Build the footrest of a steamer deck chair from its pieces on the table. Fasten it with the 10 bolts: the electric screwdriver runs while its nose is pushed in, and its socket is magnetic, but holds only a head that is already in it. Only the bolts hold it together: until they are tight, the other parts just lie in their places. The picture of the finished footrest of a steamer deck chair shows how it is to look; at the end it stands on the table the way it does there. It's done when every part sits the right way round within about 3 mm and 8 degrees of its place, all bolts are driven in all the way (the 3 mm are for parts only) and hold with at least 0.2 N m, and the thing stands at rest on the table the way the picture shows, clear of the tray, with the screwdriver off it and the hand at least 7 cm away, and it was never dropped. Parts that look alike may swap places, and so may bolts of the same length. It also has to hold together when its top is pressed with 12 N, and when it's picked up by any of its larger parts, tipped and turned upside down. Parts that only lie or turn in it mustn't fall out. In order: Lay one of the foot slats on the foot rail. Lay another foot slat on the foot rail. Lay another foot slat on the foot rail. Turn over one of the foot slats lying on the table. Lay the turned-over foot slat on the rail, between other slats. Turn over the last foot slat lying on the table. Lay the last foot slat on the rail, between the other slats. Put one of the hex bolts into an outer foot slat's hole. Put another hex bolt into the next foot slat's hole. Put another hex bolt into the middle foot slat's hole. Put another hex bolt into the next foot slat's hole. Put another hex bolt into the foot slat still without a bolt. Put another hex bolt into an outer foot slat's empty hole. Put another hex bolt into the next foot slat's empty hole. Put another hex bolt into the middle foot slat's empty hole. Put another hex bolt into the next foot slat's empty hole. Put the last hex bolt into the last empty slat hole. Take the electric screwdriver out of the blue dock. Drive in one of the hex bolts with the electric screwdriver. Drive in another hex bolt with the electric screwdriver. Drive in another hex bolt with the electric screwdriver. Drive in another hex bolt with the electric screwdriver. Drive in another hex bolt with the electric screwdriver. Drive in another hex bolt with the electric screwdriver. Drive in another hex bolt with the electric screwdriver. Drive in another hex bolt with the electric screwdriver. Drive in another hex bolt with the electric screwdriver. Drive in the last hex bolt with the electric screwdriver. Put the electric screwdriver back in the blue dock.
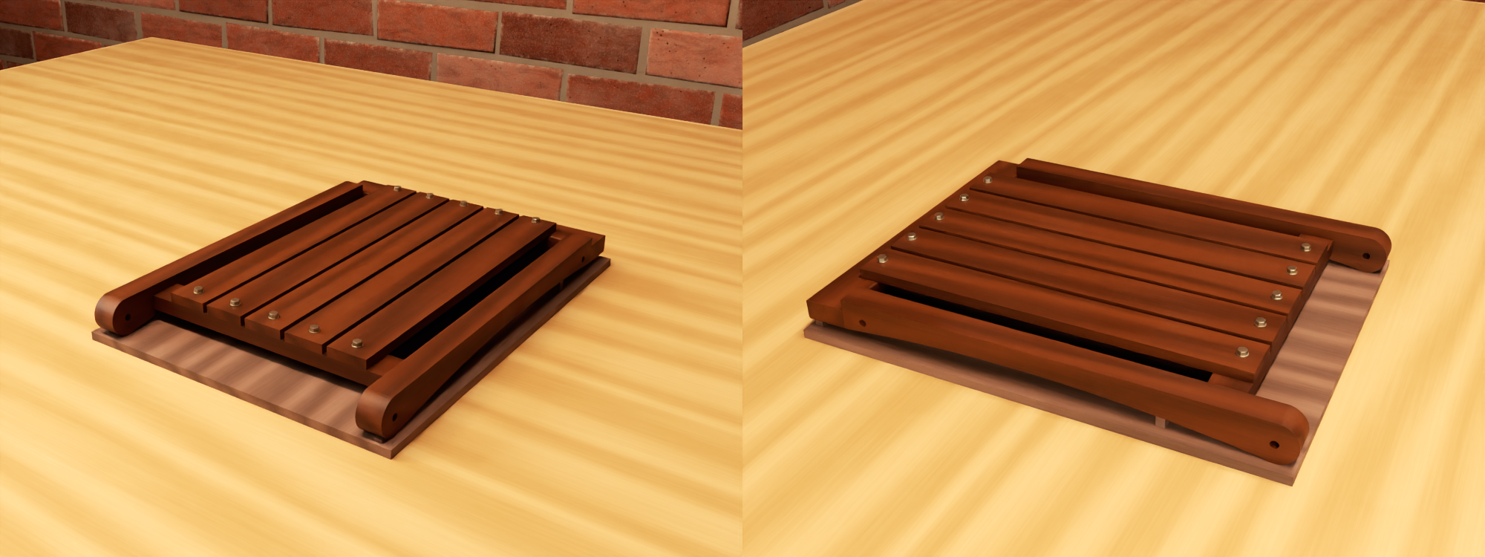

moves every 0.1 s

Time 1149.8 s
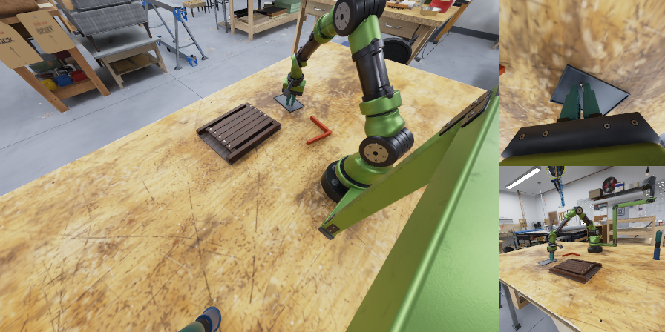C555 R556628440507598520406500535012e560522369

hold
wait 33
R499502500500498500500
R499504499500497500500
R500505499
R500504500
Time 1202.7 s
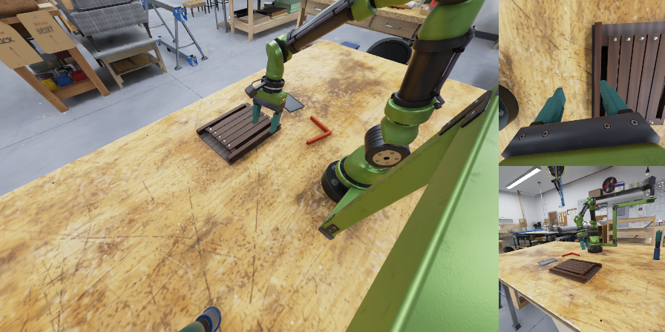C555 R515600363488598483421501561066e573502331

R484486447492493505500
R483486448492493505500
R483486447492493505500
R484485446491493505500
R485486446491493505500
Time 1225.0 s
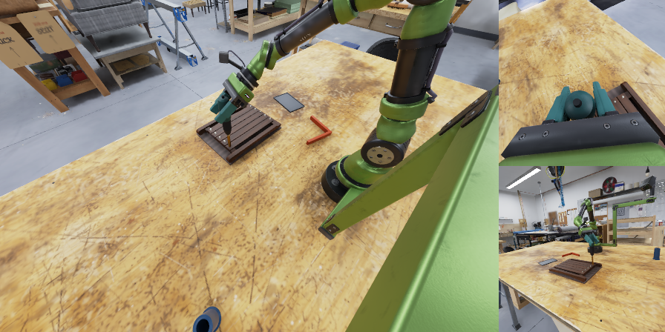C555 R476584361430564469460501592041e568505340

R500504500
hold
hold
hold
hold
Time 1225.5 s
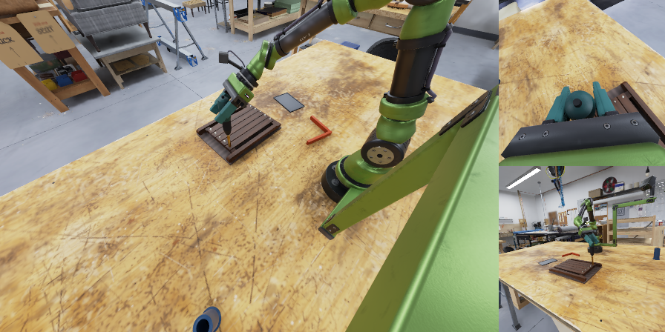C555 R475584361430564469460501592041e568505340

R500504499
hold
R501504499
R501504500
hold
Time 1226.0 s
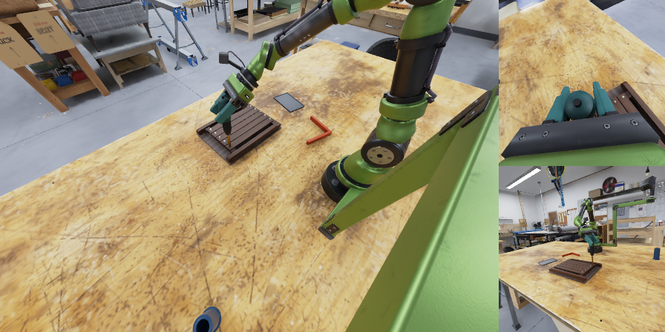C555 R475584361430564469460501592041e568505340

R500504500
hold
hold
hold
hold
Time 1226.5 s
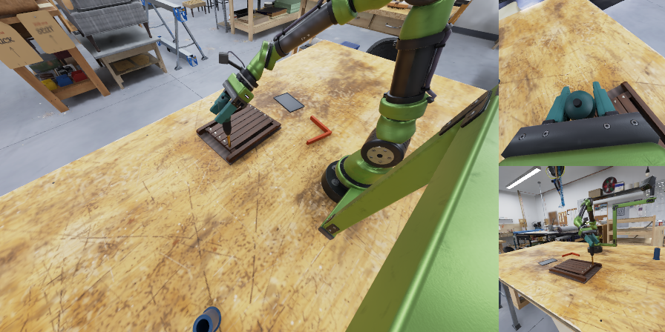C555 R475585361430564469460501592041e568505340

hold
hold
hold
R501503499
R501500499500497499500
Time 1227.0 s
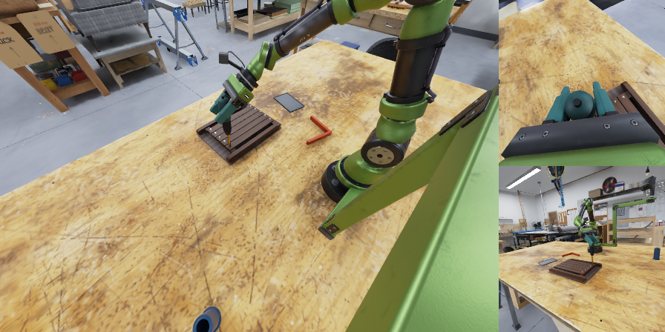C555 R475584361430564469460501592041e568505340

R501497499500496499500
R501495500
R500493500
R500489500
R499490501
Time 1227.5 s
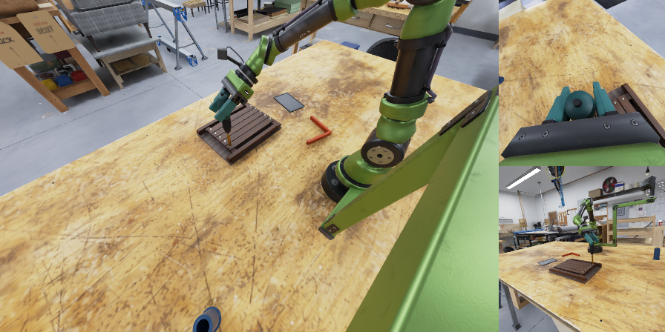C555 R476582360432565466457501590041e569505340

R496493504
R493496507500501500500
R491498510500503500500
R490499512500503500500
R491501510
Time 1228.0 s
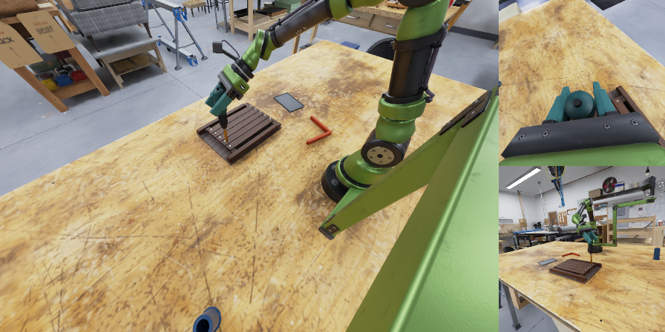C555 R472580364431565468459501591041e567506342

R494502507500501500500
R497501504
R499502502
R500501501
hold
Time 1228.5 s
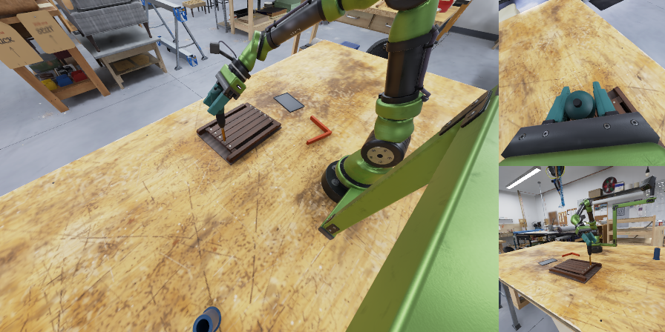C555 R470581366430564469460501592041e565507343

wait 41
R500500500
R500501500
R500502499
R501502500
R501503500
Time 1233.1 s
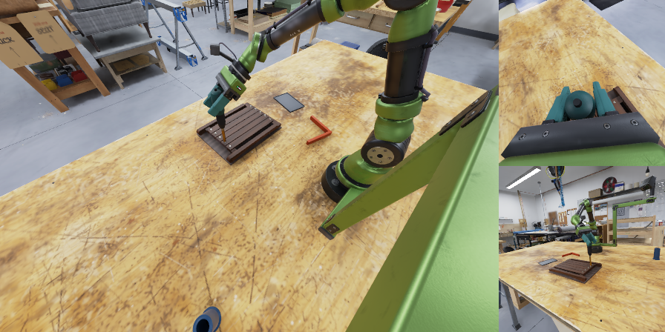C555 R470582366430565469460501592041e564507343

R500504500
R500506499
R500507499
hold
hold
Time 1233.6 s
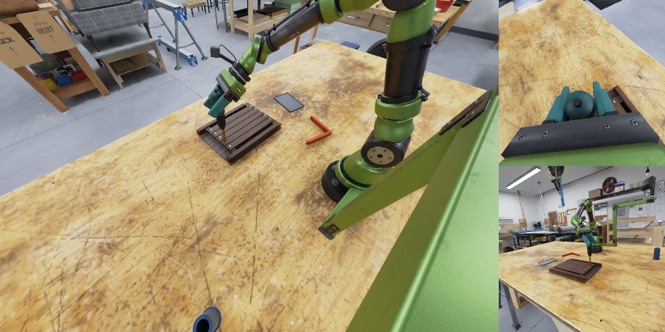C555 R470583366430565469460501592041e564507344

hold
hold
hold
hold
hold
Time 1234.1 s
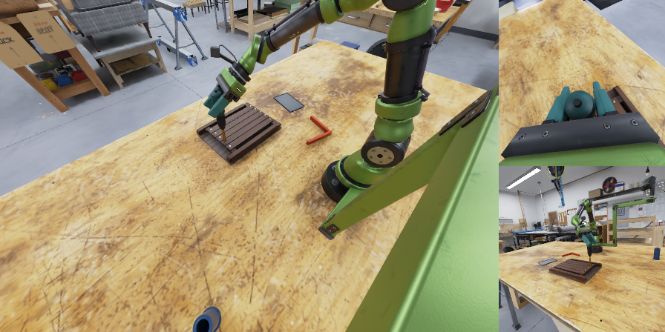C555 R470583366430565469460500592041e564507344

hold
hold
R500504499
hold
R500504499
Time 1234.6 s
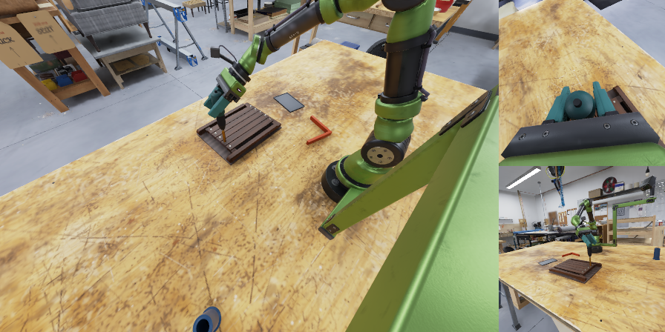C555 R470583366430565469460501592041e564507344

hold
R500504499
hold
R500504499
hold
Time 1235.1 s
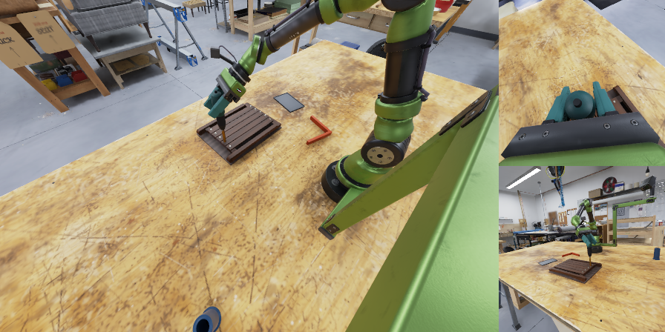C555 R470584366430565469460501592041e564507344

R500504499
hold
R500504499
hold
R500504500
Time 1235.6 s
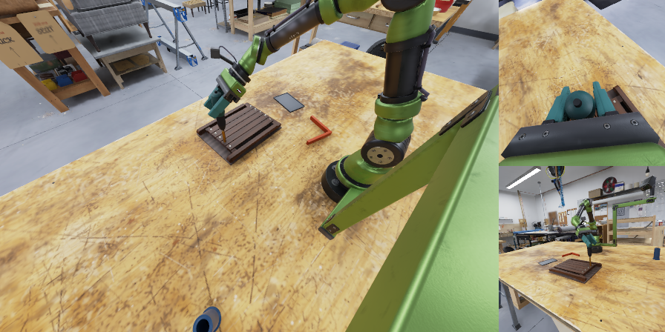C555 R470584366430565469460501592041e564507344

R501504500
R501504499
hold
hold
R500504499
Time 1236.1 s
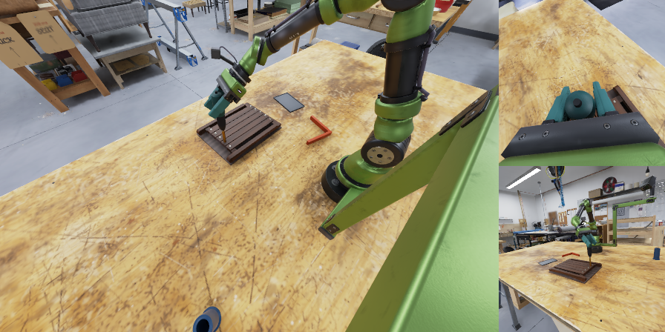C555 R470584366430565469460500592041e564507344

R500505499
R500505500
hold
hold
hold
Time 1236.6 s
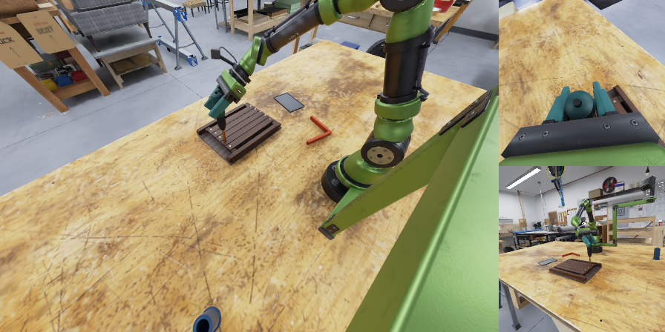C555 R470584367430565469460501592041e564507344

hold
R501504499
hold
hold
R500505499
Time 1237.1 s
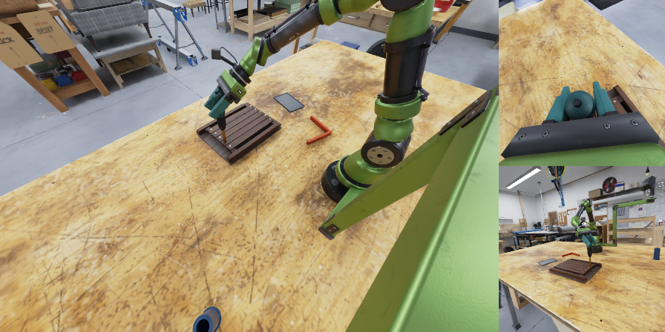C555 R470584366430564469460500592041e564507344

hold
hold
hold
hold
R500505500
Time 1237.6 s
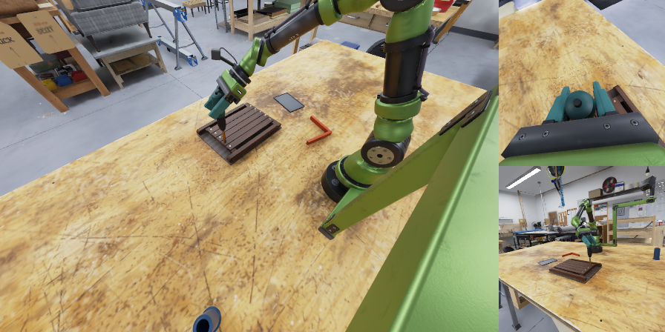C555 R470585366430565469460500592041e564507344

hold
hold
R500504499
hold
hold
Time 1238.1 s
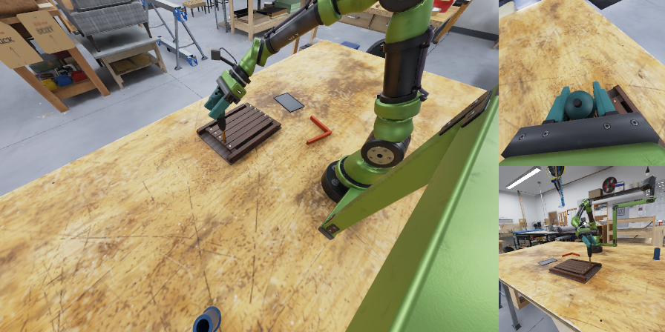C555 R470585366430565469460501592041e564507344

hold
hold
hold
R500502499499499500500
R501499499499497500500
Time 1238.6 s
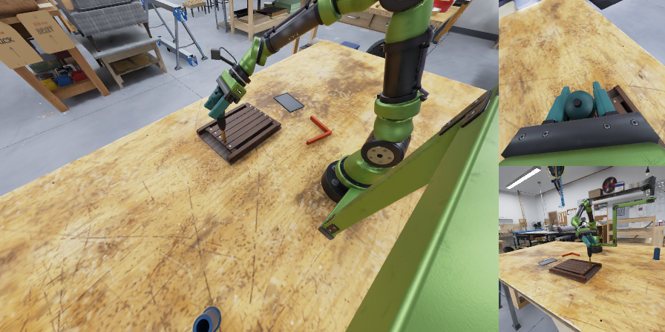C555 R470584366431565469459501591041e564507344

R501496498499496500500
R501494498
R500491499
R500489499
R499491502
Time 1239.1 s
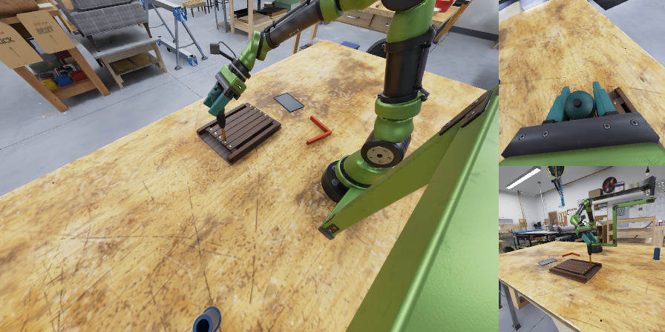C555 R470581366431564466457502590041e564507344

R496493505500501500500
R493496509500502500500
R490499511500503500500
R489500512
R491500510500502500500
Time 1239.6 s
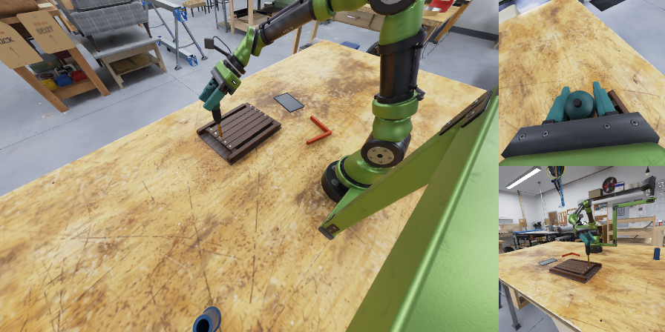C555 R466580370430564468459502591041e562509346

R494502506
R497502503
R499502501
hold
R500500500
